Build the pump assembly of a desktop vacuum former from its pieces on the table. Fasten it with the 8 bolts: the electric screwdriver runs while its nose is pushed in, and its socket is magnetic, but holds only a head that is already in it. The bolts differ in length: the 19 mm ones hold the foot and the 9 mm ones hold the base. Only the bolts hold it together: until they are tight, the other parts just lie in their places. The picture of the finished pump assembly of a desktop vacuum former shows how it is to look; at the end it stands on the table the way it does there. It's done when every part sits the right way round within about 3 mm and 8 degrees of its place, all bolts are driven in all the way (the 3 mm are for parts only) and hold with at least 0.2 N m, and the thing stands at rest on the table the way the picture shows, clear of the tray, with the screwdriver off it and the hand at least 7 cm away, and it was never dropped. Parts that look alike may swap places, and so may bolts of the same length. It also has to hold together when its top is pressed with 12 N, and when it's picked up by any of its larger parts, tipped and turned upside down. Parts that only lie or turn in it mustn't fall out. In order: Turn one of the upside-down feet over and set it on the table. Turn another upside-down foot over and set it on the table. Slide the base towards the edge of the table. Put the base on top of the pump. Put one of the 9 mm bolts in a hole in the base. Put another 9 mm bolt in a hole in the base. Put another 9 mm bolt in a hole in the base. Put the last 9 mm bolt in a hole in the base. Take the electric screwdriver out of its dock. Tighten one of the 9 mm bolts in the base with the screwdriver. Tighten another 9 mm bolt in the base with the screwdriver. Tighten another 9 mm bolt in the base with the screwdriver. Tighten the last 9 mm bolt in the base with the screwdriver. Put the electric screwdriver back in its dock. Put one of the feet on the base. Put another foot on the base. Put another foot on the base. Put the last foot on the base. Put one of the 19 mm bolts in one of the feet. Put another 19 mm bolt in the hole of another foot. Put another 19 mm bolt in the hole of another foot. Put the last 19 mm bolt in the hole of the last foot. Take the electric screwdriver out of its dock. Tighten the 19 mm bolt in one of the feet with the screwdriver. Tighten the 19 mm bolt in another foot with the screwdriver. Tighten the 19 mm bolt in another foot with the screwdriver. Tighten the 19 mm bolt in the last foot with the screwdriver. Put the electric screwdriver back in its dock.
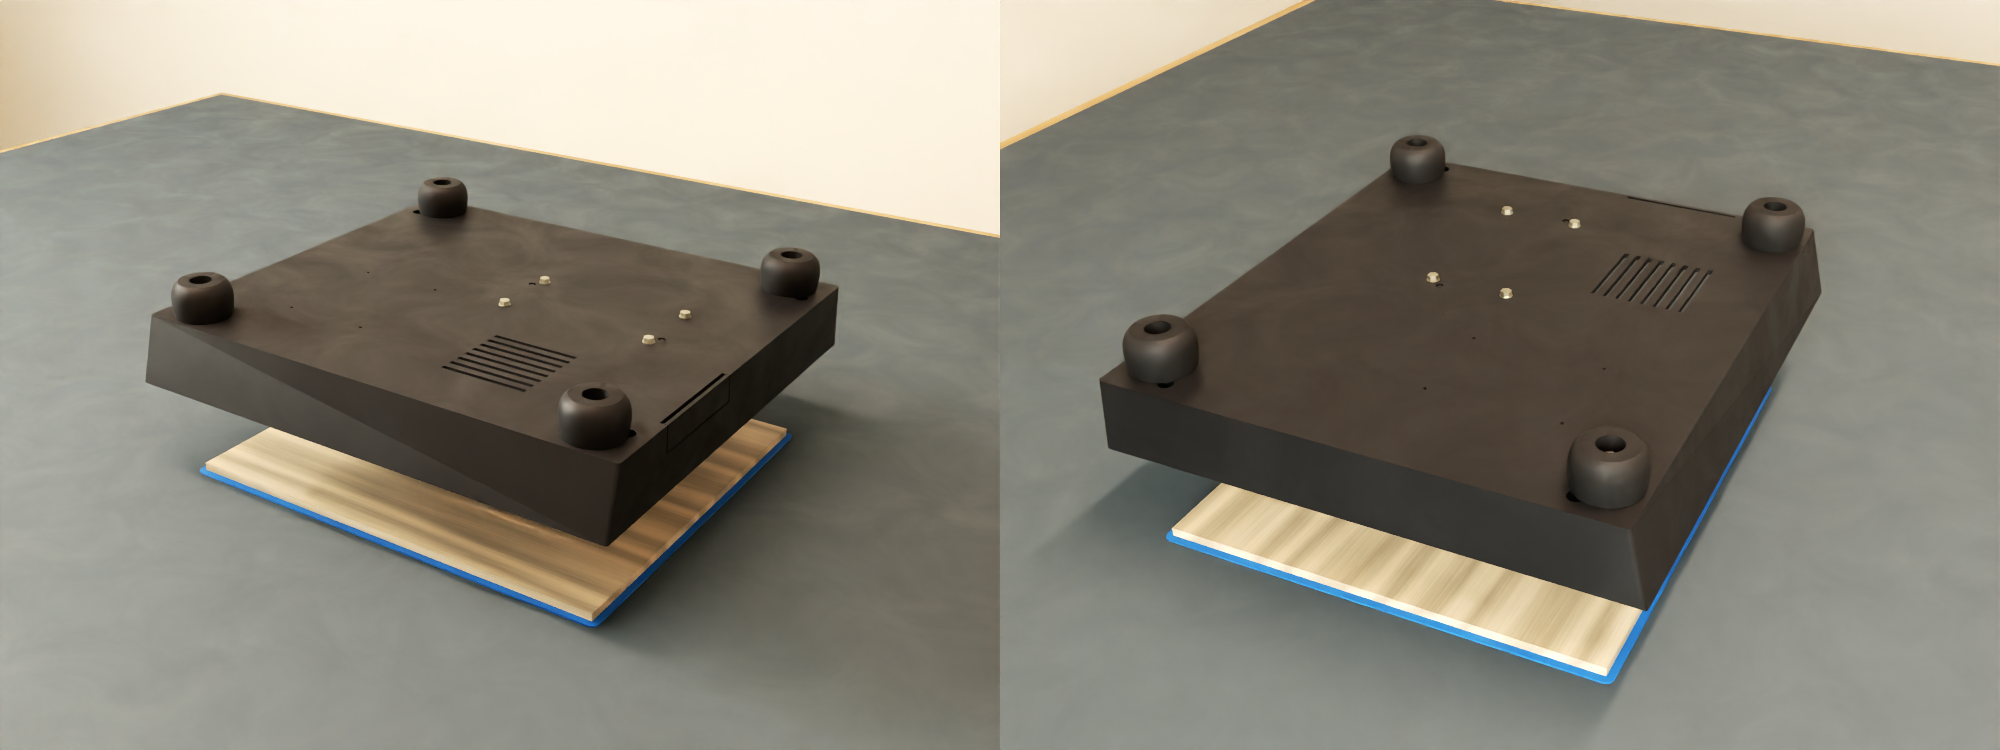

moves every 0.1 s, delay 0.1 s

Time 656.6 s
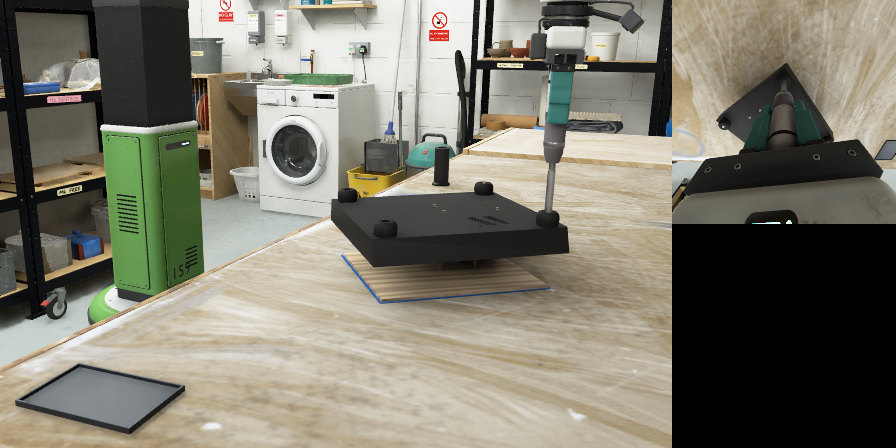C515 R579526505498600500479499402031e557459583

hold
hold
hold
hold
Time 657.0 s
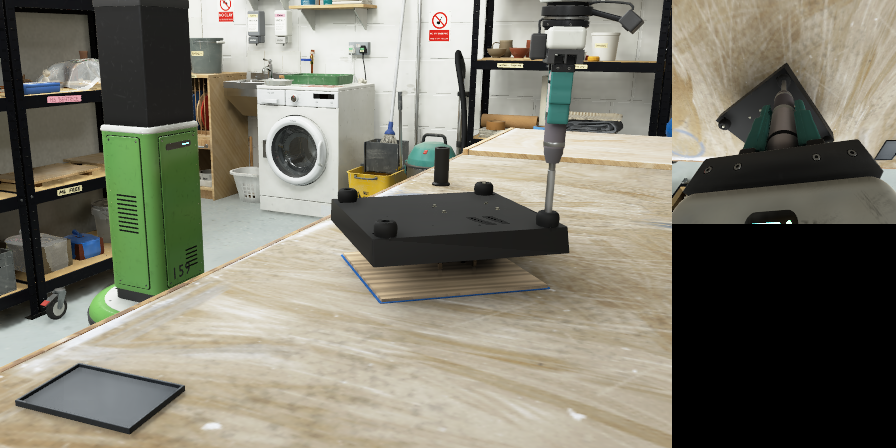C515 R579526505498600500479499402031e557459583

hold
R501504501
hold
hold
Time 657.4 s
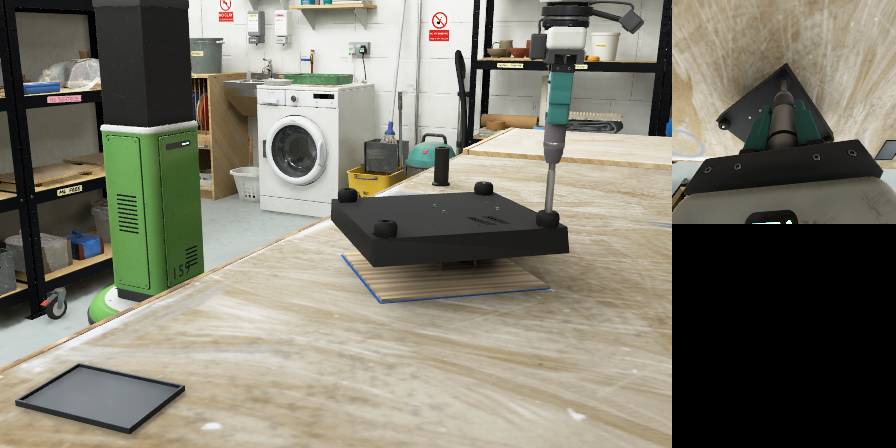C515 R579527505498600500479499402031e557459583

hold
hold
hold
hold
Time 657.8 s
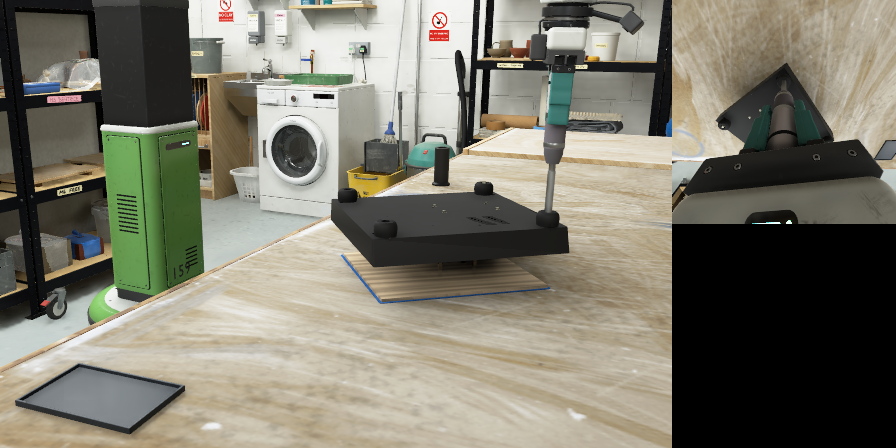C515 R579527505498600500480499402031e557459583

hold
hold
hold
hold
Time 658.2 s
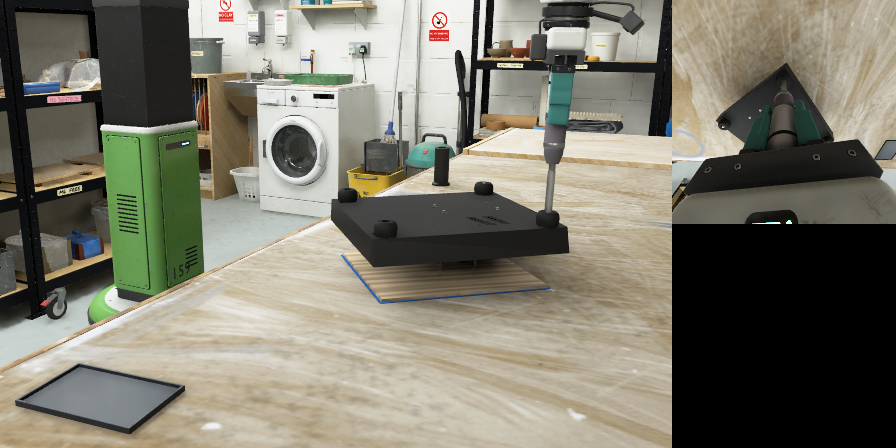C515 R579527505498600500479499402031e557459583

hold
hold
hold
hold
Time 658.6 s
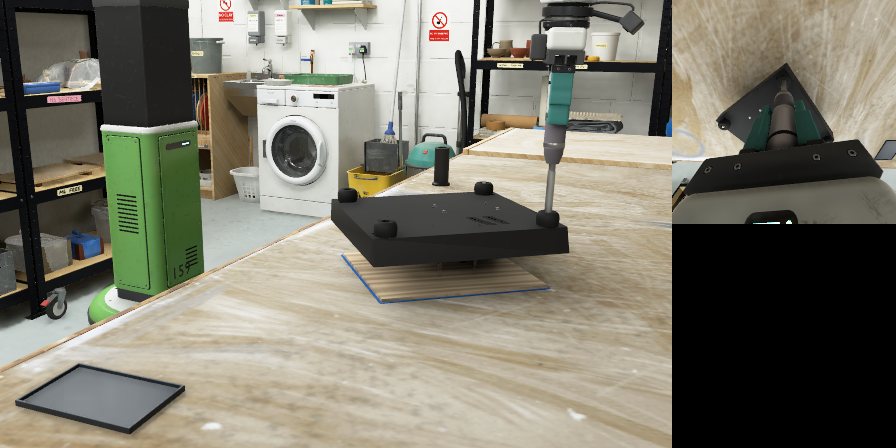C515 R579527505498600500479499402031e557459583

hold
hold
hold
hold
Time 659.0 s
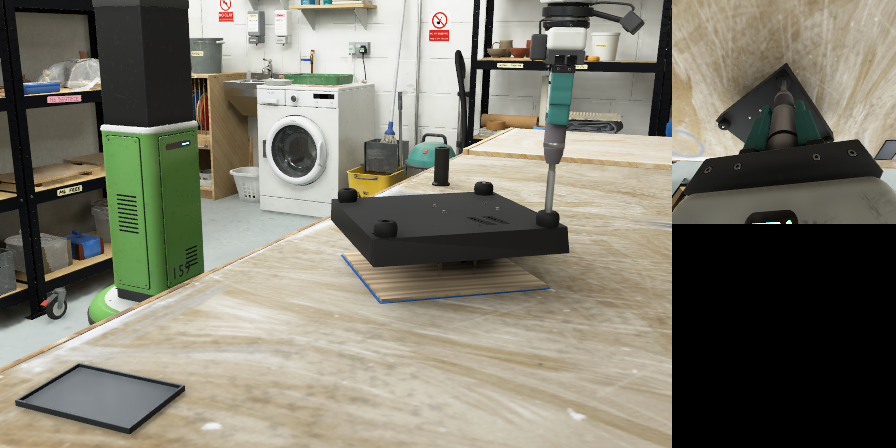C515 R579527505498600500479499402031e557459583

hold
R500498501
R500492502
R500485509501500500500
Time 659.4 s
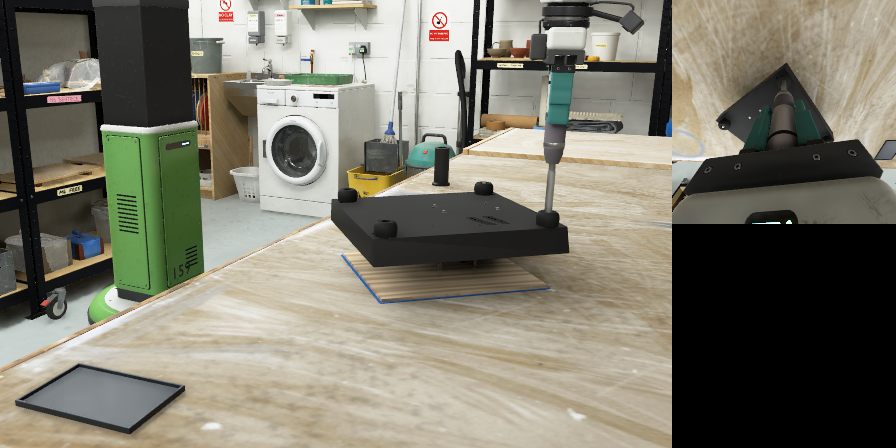C515 R579526505498600500479499402031e558459584

R500476519501500501500
R500479533502500503500e516491531
R500486542502500504500
R498491550502500504500
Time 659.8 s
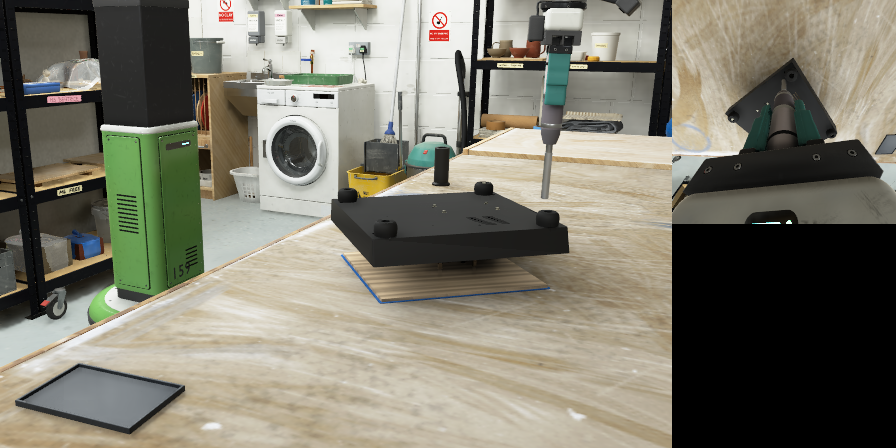C515 R579519512497600500479499402031e562456592

R494492552501500504500
R491493552501500503500e511502553
R490493552501500503500
R485495552
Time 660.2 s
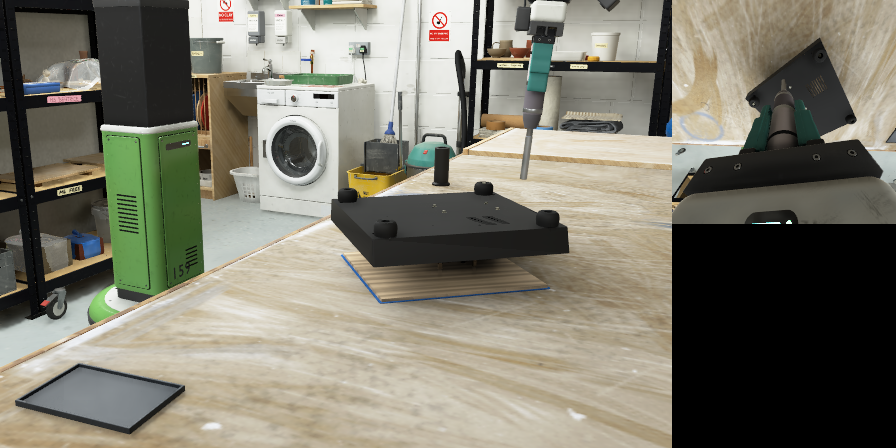C515 R577516535492600502479500402031e568458619

R480497550500500500500
R474501546500500497500e497503549
R471503541499500495500
R474506528499500496500
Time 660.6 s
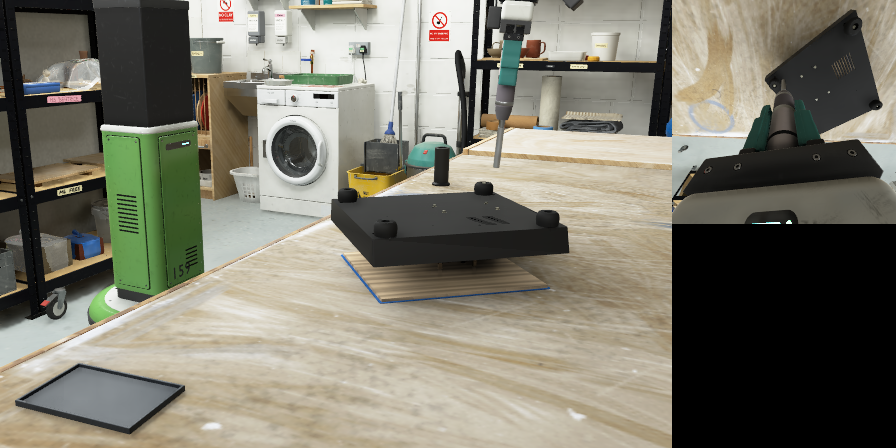C515 R568516555495600501479500402031e567460639

R482509514500500497500
R491507505
hold
hold
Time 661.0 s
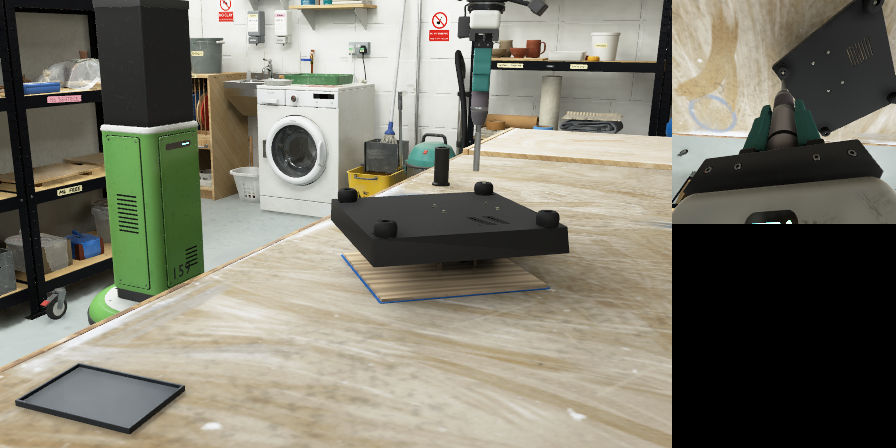C515 R562519561498600500479500402031e566462643

hold
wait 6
R500500499
R505502498
R509505497
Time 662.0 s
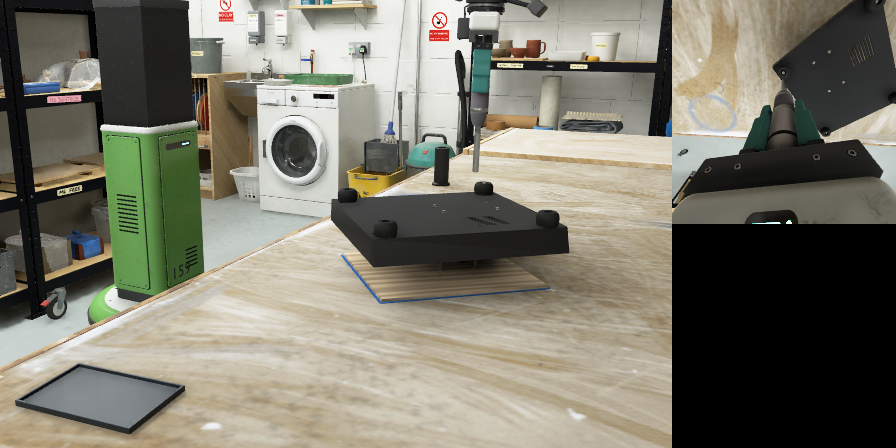C515 R562520561498600500479500402031e566462643

R509507497
R507508498
R504506499
R501503500
